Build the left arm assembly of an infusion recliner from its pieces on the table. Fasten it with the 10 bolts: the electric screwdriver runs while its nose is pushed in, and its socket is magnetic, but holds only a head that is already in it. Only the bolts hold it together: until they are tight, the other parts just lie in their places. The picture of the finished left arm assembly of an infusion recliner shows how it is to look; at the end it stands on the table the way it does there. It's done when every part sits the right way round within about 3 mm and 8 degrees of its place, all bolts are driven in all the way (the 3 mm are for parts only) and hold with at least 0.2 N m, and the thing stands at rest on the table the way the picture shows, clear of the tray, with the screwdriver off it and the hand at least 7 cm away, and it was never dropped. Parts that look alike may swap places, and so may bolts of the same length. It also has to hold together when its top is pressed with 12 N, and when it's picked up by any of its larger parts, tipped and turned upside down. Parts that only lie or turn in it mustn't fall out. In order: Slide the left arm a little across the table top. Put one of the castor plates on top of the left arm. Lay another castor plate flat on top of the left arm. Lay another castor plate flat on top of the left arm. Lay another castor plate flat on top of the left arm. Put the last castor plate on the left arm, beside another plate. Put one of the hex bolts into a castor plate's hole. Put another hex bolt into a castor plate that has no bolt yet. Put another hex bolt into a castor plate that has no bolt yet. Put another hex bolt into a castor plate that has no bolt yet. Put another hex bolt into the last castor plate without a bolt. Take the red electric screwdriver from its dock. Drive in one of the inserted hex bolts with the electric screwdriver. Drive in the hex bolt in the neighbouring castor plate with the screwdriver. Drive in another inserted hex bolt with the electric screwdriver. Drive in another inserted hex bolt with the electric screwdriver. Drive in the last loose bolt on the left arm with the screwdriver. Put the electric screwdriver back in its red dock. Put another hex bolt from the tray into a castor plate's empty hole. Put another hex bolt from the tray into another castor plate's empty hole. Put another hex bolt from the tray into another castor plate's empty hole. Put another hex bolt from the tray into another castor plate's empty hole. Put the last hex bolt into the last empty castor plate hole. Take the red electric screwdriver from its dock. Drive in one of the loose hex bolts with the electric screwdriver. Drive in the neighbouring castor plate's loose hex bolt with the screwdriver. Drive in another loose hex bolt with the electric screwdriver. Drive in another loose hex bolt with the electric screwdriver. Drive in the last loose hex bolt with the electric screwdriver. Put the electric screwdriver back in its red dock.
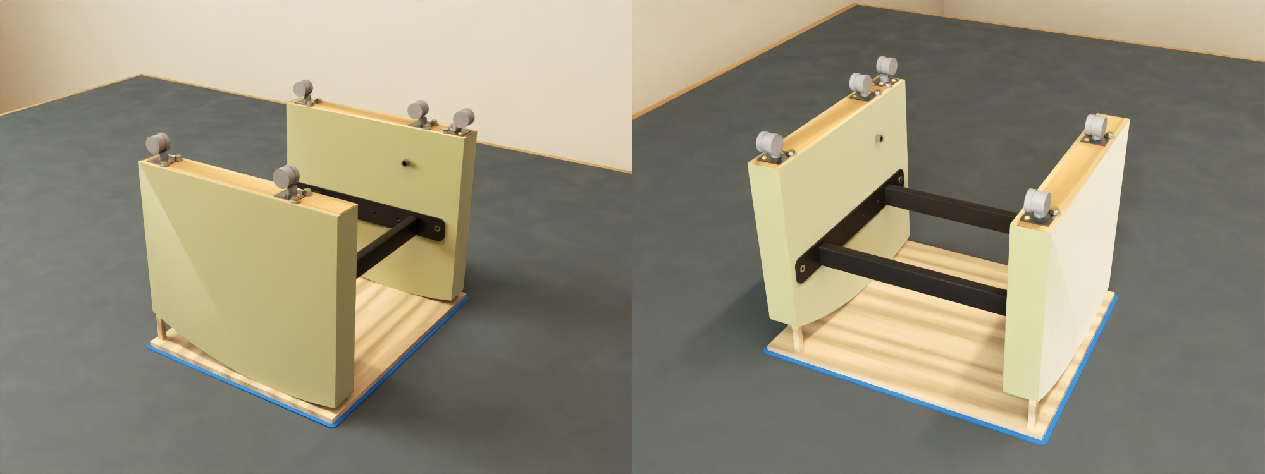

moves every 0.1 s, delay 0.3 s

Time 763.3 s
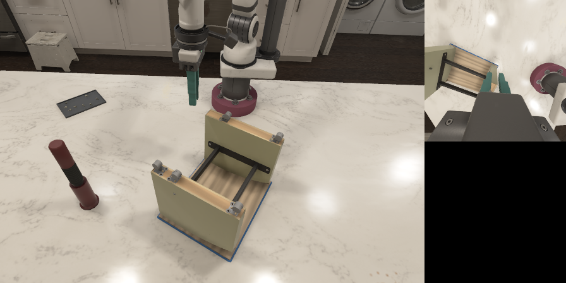C546 R487602382501600499514501599015

R463514519501472502496
R463515519501472502500
R463514520501472501500
R463514521501472501500
R462514521500472501500
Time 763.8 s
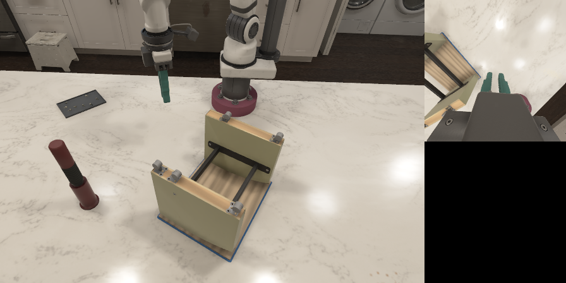C546 R468609392501600499463501593011

R461514520500472502500
R461514520501472502500
R460513521501471501500
R459513522500471501500
R460514522500471502500
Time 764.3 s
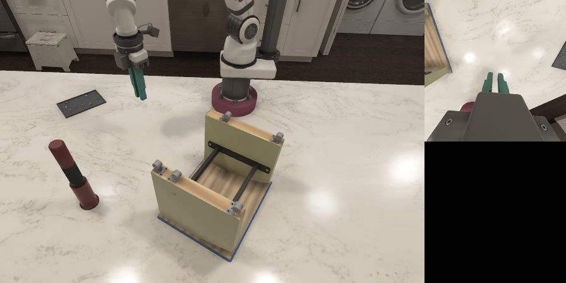C546 R448616403502600499422502563011

R460514522500472502500
R461514521501472501500
R462514520501471501500
R462514520500471502500
R462515520500471502500
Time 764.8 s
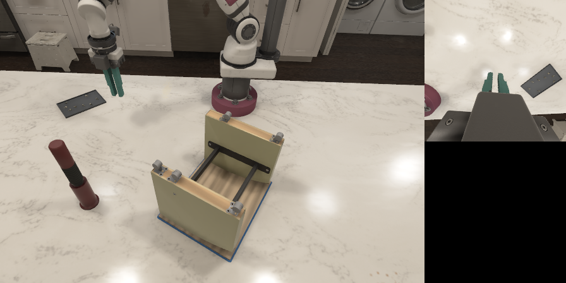C546 R427623415502600499401502515011

R462515520500471501500
R462516520500471501500
R462517520500472502500
R463517520500472502500
R464517520500473502500
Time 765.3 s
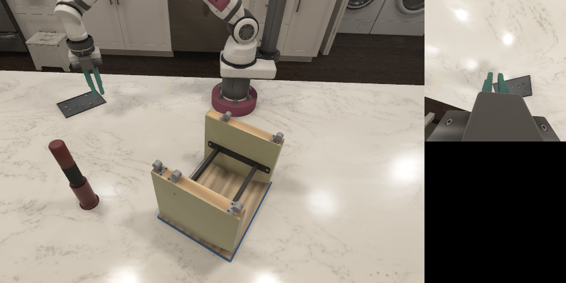C546 R407631426503600500407502463011

R465518518500475501500
R470519515500479501500
R478520511500485502500
R487519506500492502500
R494516502500496501500
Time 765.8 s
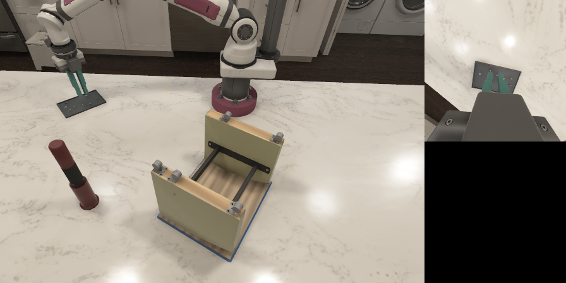C546 R389640436502600500435502424011

R498509500
hold
hold
hold
hold
